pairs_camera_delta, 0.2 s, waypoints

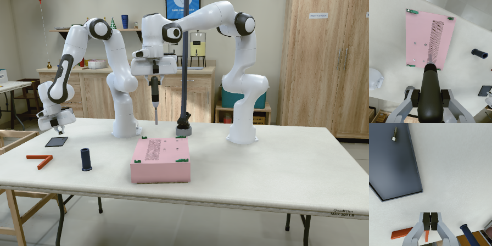R -696 51 1685, 25 95 18, 97 -25 -4, 2. L -132 -179 1318, 2 96 27, -98 7 -17, 32. Camera 617, -1 -96 -29

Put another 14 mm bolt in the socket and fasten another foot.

R: position x=+62 y=-4 z=-75 rotation rx=-6.2 ry=-8.6 rz=-10.1 grip=-1 | L: position x=+0 y=-1 z=+0 rotation rx=+0.0 ry=+0.0 rz=+0.1 grip=-32
